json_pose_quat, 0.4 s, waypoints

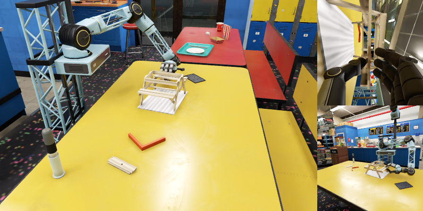R 562 185 107, -9 -99 4, -2 5 100, 18, tips 0 -22 176, 30 20 178, 0 19 178, -30 19 179. Base. Camera 729 -1325 729, -13 86 -49, 99 14 -1
{"arm": {"position": [0.562, 0.185, 0.107], "rotation": [0.722, 0.690, -0.040, -0.026], "gripper": 0.018, "thumb": [0.000, -0.022, 0.176], "index": [0.030, 0.020, 0.178], "middle": [0.000, 0.019, 0.178], "ring": [-0.030, 0.019, 0.179]}, "base": [0.000, 0.000, 0.000]}

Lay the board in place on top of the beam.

{"arm": {"position": [0.565, 0.210, 0.109], "thumb": [0.000, -0.021, 0.176], "ring": [-0.030, 0.019, 0.178]}}
